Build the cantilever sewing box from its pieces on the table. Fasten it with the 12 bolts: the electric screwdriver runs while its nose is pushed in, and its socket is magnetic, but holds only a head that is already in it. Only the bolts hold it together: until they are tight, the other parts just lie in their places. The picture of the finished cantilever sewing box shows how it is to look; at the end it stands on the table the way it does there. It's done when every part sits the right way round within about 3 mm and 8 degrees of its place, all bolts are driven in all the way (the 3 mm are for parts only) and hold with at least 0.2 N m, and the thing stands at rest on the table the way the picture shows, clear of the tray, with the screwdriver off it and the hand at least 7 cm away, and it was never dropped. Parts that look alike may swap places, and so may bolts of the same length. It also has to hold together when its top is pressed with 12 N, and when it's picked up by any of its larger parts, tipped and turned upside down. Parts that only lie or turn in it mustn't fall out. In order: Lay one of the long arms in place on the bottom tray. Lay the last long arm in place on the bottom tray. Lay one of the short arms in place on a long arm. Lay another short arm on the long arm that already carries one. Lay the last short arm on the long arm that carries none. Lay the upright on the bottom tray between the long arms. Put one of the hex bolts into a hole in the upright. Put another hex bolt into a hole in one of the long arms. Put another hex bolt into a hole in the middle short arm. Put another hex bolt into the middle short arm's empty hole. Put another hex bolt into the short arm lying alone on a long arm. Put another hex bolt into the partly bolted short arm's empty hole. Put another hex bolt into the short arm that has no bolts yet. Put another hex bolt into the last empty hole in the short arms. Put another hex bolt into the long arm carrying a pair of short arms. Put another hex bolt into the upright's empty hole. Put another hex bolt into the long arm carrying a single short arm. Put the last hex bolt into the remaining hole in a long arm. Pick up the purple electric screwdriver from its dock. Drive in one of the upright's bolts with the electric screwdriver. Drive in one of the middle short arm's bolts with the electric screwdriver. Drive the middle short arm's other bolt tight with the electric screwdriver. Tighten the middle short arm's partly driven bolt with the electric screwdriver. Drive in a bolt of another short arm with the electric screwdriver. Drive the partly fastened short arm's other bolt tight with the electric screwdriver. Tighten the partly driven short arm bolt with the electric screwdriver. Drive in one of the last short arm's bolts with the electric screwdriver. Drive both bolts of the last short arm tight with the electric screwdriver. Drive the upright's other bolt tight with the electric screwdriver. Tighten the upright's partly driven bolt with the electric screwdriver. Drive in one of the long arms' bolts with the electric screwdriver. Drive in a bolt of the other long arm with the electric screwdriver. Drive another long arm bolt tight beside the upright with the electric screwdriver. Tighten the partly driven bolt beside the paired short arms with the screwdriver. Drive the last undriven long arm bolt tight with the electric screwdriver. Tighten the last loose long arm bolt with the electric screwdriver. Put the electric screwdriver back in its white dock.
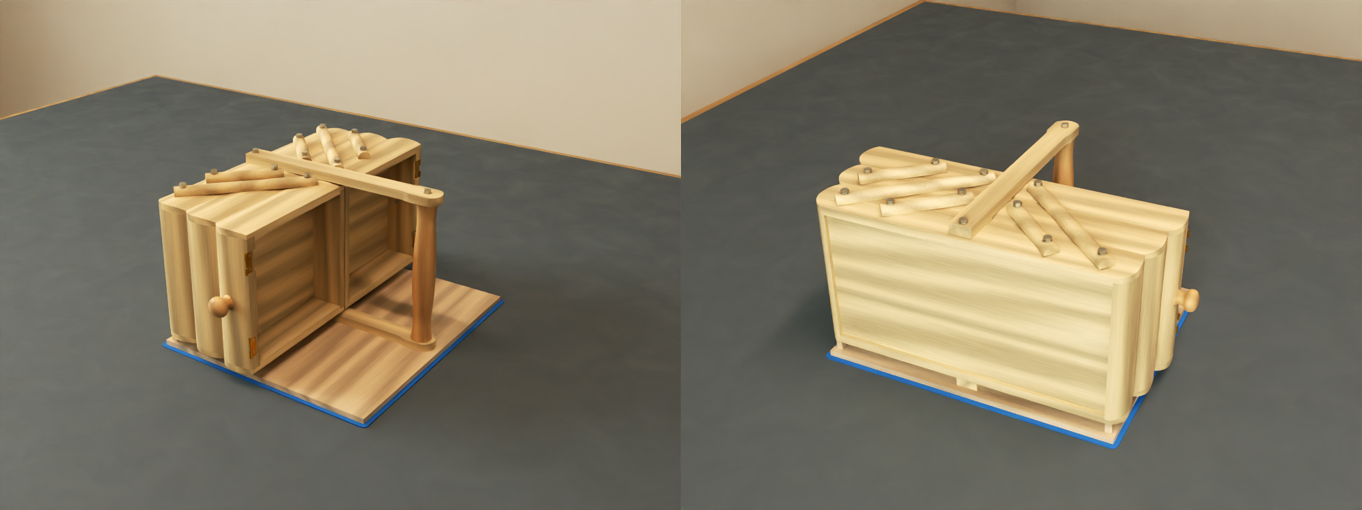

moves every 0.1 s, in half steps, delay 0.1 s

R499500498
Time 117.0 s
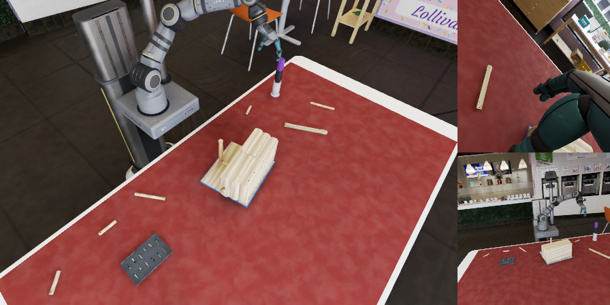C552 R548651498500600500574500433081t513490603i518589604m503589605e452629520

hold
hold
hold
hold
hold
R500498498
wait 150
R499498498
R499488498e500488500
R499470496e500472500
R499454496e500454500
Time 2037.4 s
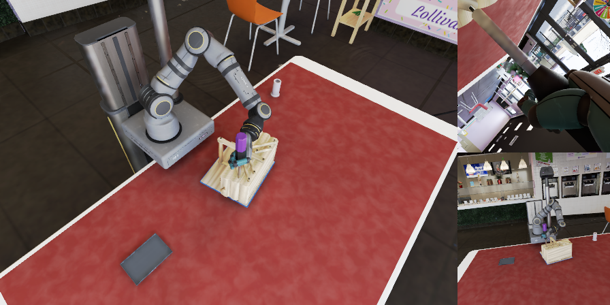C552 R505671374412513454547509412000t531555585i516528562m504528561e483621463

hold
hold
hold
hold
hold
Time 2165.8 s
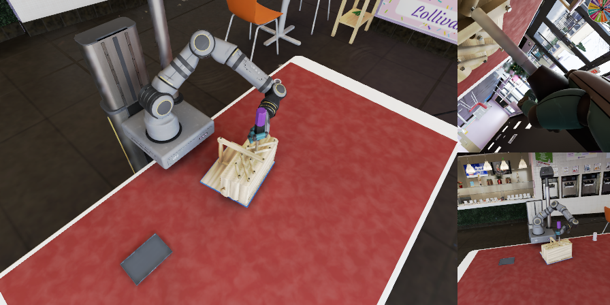C552 R522671402412512454547508412000t531555586i516529561m505528561e484628471

hold
R500504498
hold
R499506498m500510486
hold
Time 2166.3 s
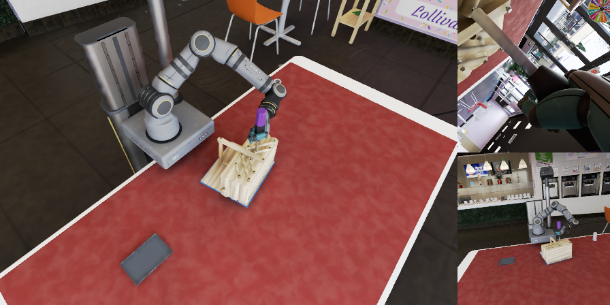C552 R522671402412512454547508412000t531555586i516529561m505528561e484628471

hold
R500504498
hold
hold
hold
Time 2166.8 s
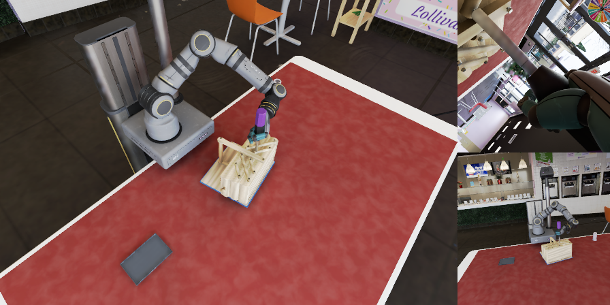C552 R522672402412512454547508412000t531555586i516529561m505528560e484628471

hold
hold
R501504496
hold
Rm500509486
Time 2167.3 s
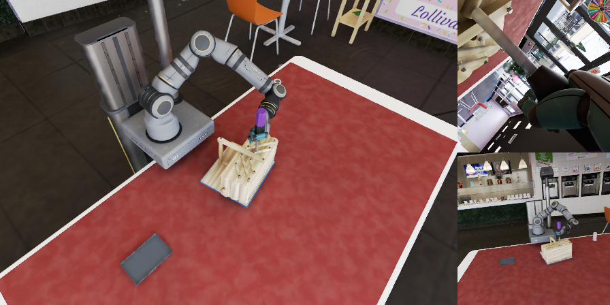C552 R522672402412512454547508412000t531555586i516529561m505528560e484628471

R500504498
hold
hold
hold
R499504498
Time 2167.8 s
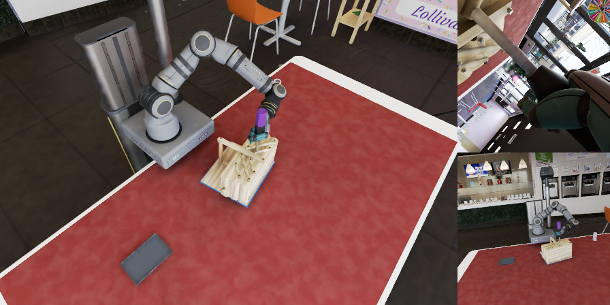C552 R522672402412512454547508412000t531555586i516529561m505528560e484628471

hold
hold
hold
hold
hold
